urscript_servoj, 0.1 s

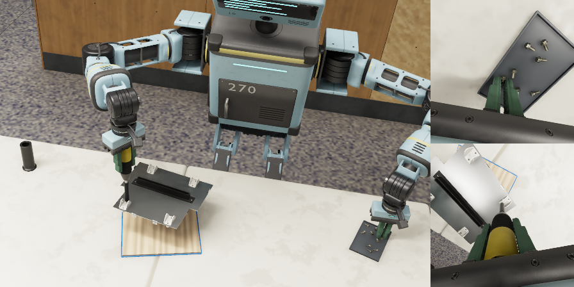R joints 117 49 -86 85 -87 98 -18, 551 -327 279, -1 1 -100, 82 -58 -1, 35. L joints 109 76 -123 103 -100 56 32, 387 468 15, 0 0 -100, 3 -100 0, 7. Torso joints 445. Base. Camera 1718 47 1291, -79 -9 -60, -16 98 7
servoj([2.0448, 0.8568, -1.5047, 1.4891, -1.5188, 1.7086, -0.3206]) # right
rq_move(173) # right
servoj([1.9082, 1.3291, -2.1381, 1.7981, -1.7409, 0.9771, 0.5501]) # left
rq_move(239) # left
set_torso([0.445])
set_base([0.000, 0.000, 0.0000])

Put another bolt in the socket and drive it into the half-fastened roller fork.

servoj([2.0467, 0.8562, -1.5047, 1.4917, -1.5217, 1.7096, -0.3180]) # right
rq_move(196) # right
servoj([1.9076, 1.3288, -2.1377, 1.7937, -1.7366, 0.9772, 0.5444]) # left
rq_move(255) # left
